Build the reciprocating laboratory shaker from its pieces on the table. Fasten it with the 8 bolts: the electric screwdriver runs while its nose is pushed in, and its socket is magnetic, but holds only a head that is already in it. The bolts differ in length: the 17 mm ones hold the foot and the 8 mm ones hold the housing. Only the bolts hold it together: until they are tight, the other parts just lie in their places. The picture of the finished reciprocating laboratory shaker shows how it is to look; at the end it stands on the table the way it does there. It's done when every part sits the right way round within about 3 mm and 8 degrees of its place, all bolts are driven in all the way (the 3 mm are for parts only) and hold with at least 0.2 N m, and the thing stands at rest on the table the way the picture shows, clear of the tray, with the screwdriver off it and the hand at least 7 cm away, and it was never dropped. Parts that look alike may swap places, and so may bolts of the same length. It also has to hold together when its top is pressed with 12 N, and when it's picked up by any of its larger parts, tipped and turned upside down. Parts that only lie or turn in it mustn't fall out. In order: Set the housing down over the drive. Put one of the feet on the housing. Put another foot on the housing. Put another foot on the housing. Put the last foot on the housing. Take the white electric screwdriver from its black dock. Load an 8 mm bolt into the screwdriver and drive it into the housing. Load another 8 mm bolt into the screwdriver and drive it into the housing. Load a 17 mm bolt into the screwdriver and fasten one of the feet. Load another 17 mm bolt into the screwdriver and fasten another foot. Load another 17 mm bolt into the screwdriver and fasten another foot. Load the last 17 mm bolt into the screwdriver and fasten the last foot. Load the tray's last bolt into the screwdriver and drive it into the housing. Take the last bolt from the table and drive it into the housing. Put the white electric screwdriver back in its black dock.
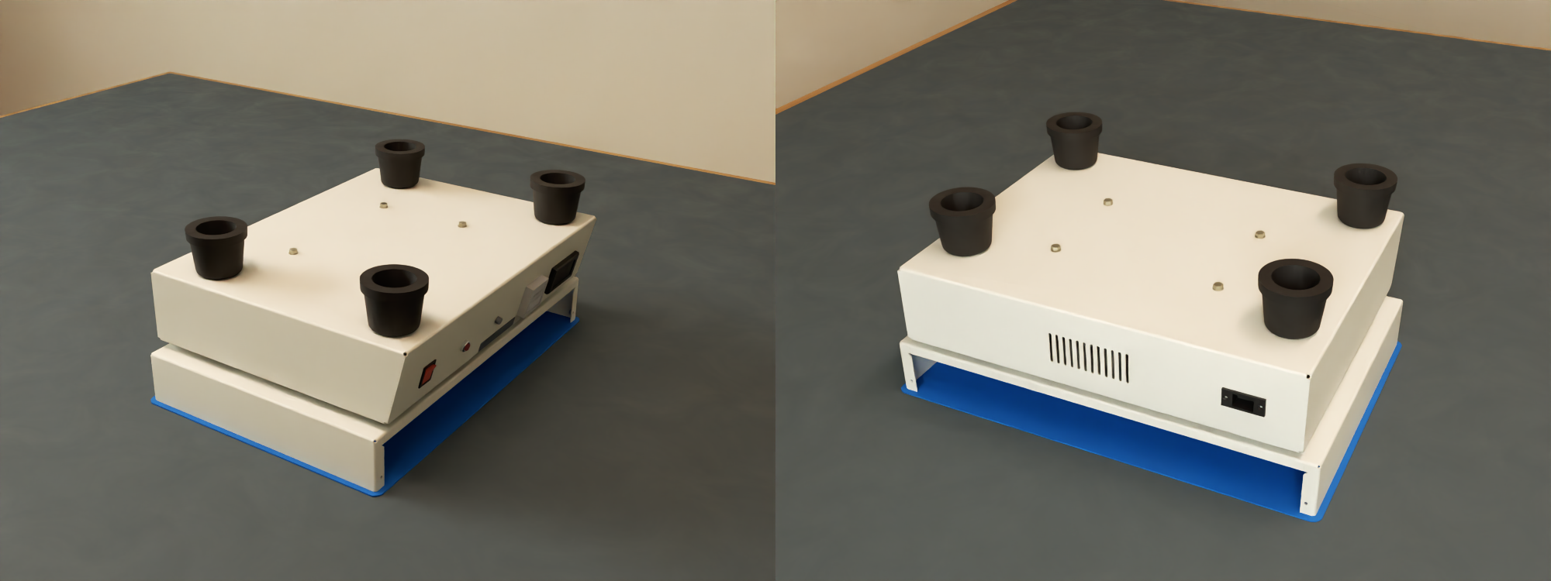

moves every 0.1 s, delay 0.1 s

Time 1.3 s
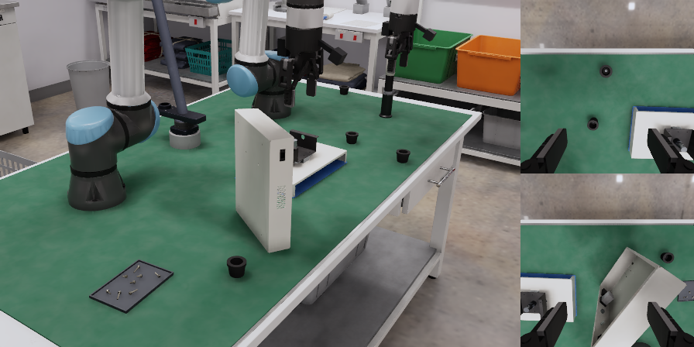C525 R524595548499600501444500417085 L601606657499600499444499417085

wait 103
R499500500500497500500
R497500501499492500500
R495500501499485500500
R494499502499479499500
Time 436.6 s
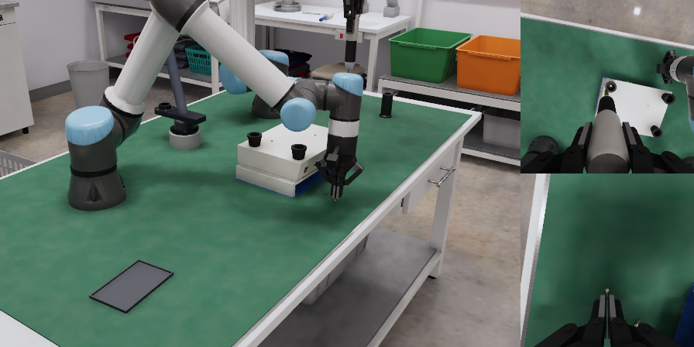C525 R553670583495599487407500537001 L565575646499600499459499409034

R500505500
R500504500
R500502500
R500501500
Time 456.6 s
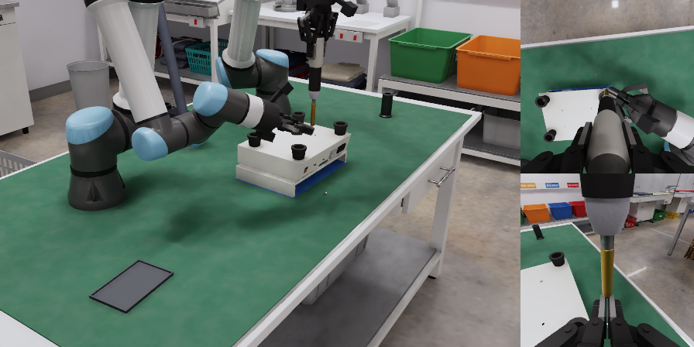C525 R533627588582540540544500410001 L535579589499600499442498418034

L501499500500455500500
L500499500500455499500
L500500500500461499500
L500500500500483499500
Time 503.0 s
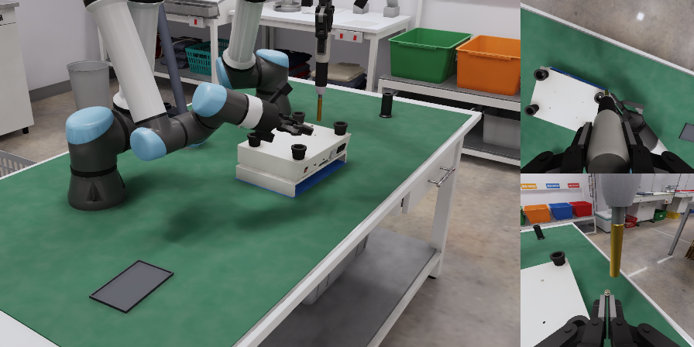C525 R532627588582540541544500410002 L539575589499600499476499403034

L493502501
L491504501
L492504501
L495503501
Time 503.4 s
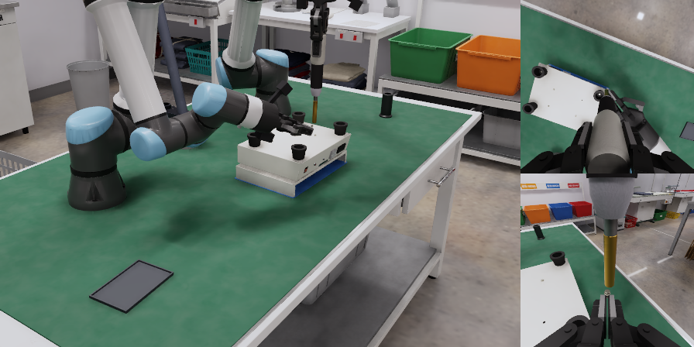C525 R532627588582540541544500410002 L536577589499600499476499403034

L498502500
L499501500
hold
L500500500
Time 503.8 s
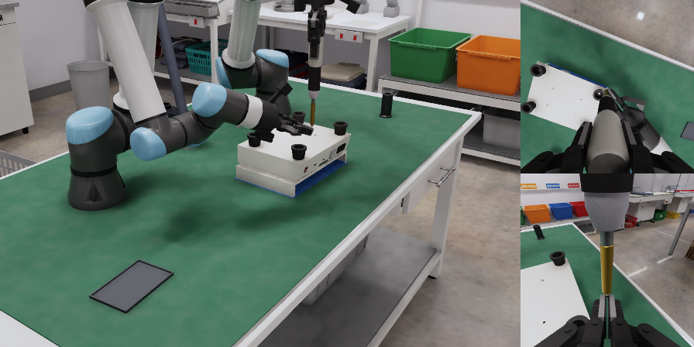C525 R532627588582540541544500410002 L535578589499600499476499403034

hold
hold
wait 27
L500499500500501500500
L501499500500504500500
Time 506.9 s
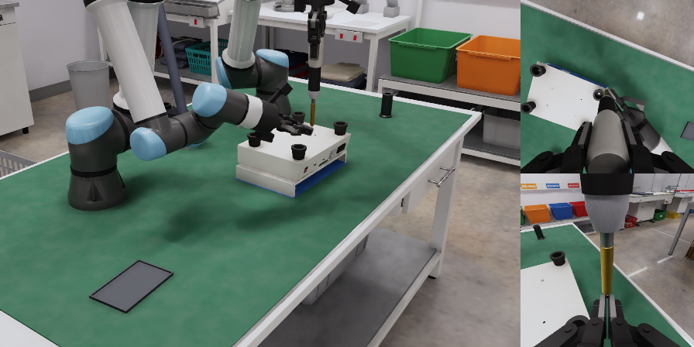C525 R532627588582540541544500410002 L535578589499600499476499403034

L501500500500508500500
L501501500500510500500
L501500501500509500500
L500500502500509500500
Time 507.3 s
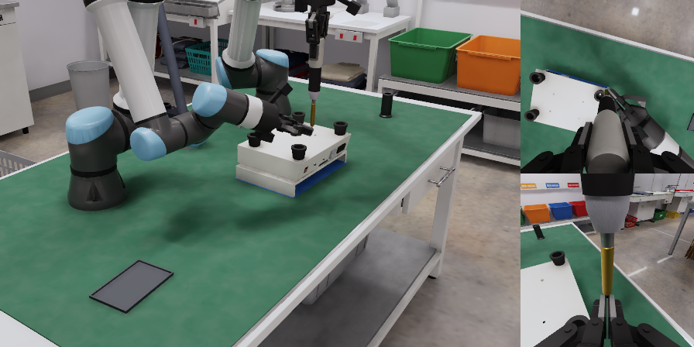C525 R532627588582540540544500410002 L535579589499600499465499406034

L498500502500510499500
L497500500500510499500
L498500499501509500500
L499500498501509501500
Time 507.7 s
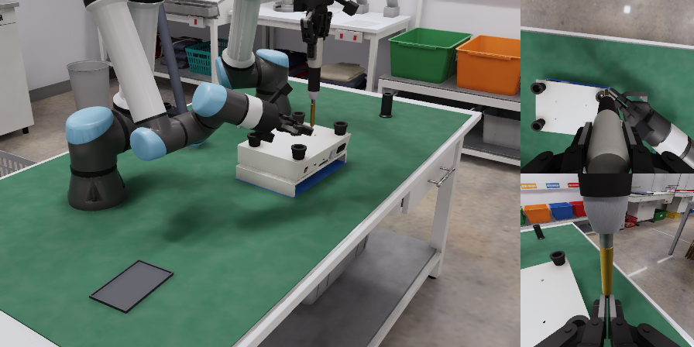C525 R532627588582540541544500410002 L535579589500600499451499413034

L500500497500510501500
L501499498500510501500
L502499499500509501500
L503499501499509500500
